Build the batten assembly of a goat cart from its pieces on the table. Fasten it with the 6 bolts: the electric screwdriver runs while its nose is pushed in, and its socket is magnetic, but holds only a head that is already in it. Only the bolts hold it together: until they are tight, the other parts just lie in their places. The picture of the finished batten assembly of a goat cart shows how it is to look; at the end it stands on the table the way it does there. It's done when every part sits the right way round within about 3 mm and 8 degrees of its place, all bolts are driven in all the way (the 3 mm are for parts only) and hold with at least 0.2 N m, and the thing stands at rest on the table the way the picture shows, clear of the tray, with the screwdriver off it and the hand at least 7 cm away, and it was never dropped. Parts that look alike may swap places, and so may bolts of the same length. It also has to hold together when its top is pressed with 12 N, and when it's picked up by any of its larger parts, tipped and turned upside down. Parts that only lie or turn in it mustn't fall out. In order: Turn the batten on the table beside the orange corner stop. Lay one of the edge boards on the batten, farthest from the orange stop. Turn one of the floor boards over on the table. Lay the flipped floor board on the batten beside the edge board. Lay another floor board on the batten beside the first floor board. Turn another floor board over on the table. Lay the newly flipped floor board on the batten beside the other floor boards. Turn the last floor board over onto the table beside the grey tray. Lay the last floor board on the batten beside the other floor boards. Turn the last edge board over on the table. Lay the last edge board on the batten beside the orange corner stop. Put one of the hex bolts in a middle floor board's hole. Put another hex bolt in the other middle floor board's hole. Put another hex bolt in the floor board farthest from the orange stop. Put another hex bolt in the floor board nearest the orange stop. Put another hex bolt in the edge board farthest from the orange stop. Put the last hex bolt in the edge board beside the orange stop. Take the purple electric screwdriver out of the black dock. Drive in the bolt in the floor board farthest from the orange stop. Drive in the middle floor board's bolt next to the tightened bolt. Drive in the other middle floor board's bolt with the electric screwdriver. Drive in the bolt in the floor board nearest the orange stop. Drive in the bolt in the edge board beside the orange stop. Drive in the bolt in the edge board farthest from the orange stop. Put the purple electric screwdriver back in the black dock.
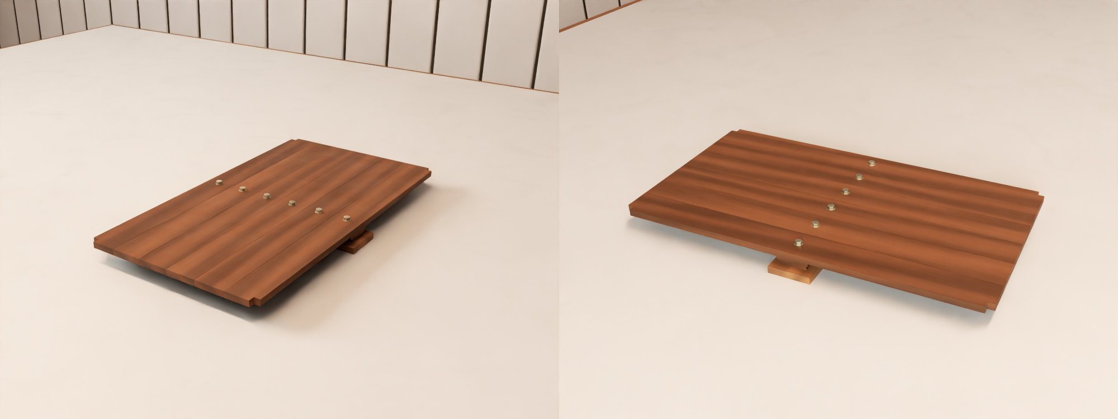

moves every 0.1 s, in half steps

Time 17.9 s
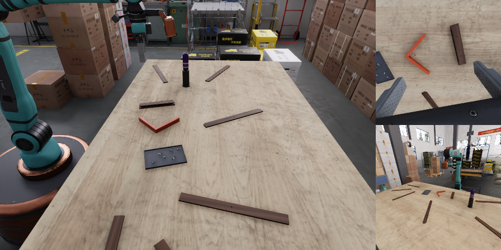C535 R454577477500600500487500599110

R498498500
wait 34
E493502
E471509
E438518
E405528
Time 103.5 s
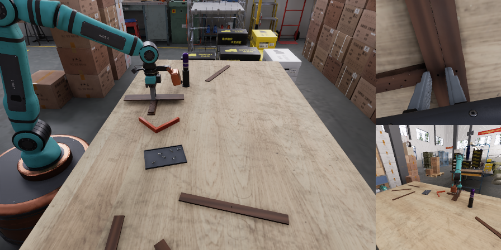C535 R454641509500600500500500600023

hold
hold
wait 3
R498500498500500500503
hold
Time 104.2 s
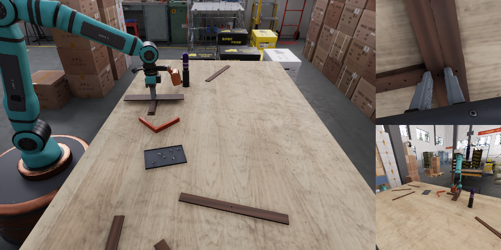C535 R454641509500600500500500600023

R498500498500500500497
hold
hold
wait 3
R498500500500500500503
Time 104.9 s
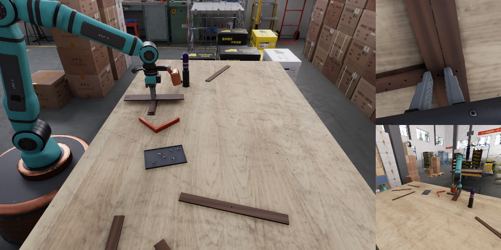C535 R454641509500600500500500600020

R498500500500500500503
R498500500500500500497
hold
hold
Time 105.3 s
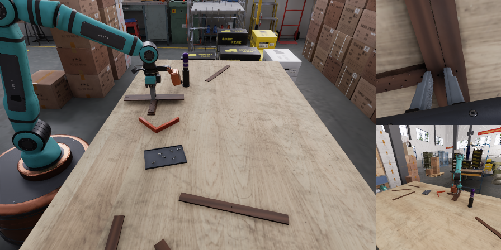C535 R454641509500600500500500600019

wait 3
R498500500500500500503
R498500500500500500503
R498500500500500500497
hold
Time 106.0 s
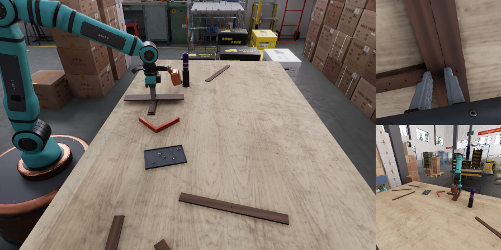C535 R454641509500600500500500600019

hold
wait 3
R500498500500500500503
R500488500
R500472496500502500497
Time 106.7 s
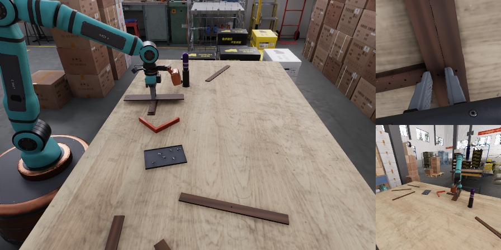C535 R454640509500600500500500600022

R504446484500508498500
R514428466500518498500
R529432436500532500500
R542448406500544500527
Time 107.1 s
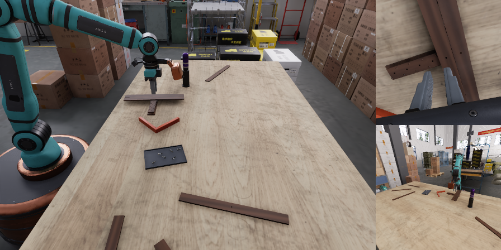C535 R457629502501600500513500599021

R551468385500554500500
R556478377500558500500
R556490374500564500500
R555494376498570501500
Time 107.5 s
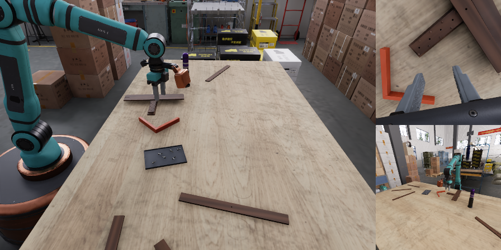C535 R467626481500600501547499588046

R555496377498574501500
R556494381497578499500
R556494380497580500500
R554494381497584500500
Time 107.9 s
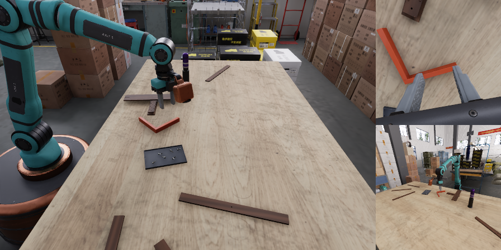C535 R477625459500600501583499556046

R555498378498586499500
R556500375498588499500
R556498372498590499500
R554498372498590499500
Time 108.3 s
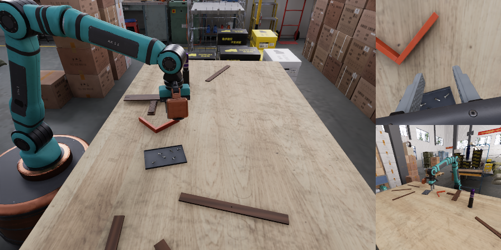C535 R487625437501600501600499506046

R552498374498590500500
R552500373498590500500
R554498374500590500500
R555496375500588500500
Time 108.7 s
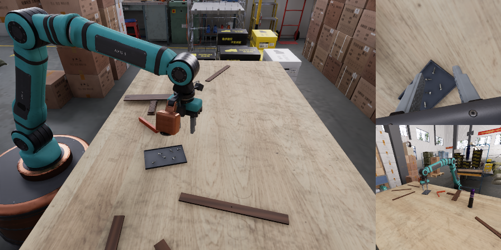C535 R496626417501600501591500458046

R554496378500586500500
R553498378498586501500
R553500377498584501500
R554500376499580499500
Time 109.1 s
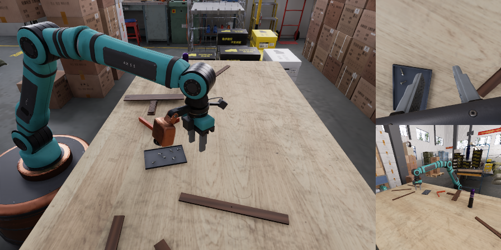C535 R505626395500600501557500418046

R557500379498576499500
R556500380498572499500
R554504382500568500500
R553510379500564500500
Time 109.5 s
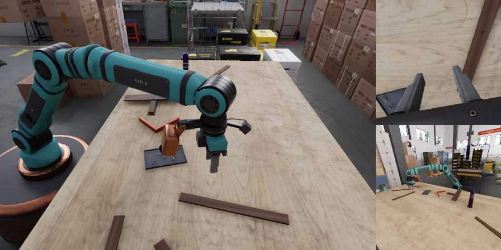C535 R517626371500600500510500401046

R551520382500560500500
R548532390498554500500
R539554416498542498500
R527566442500532498500
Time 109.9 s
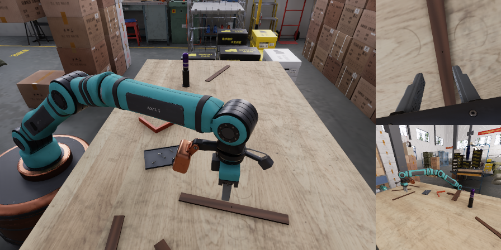C535 R525634353500600500479500402046

R513558473
R505538488
R499518498
hold
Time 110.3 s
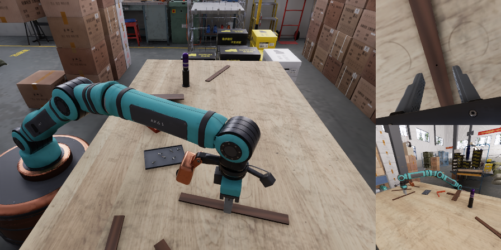C535 R526641350501600501474501403046

hold
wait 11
R499496502500500500497
R502500501
R506502500
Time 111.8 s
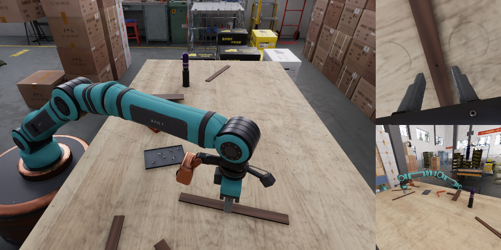C535 R527641350501600501474501403043

R508506500
R506508500
R506508500
R506508500
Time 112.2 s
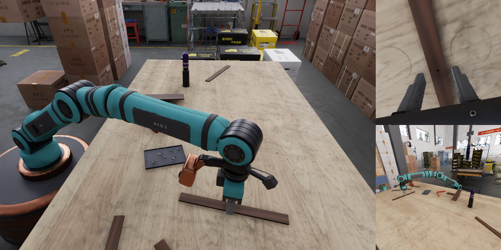C535 R528643350501600501474501403043

R506508498498500501503
R502508499
R500508500
R499508502499500498497
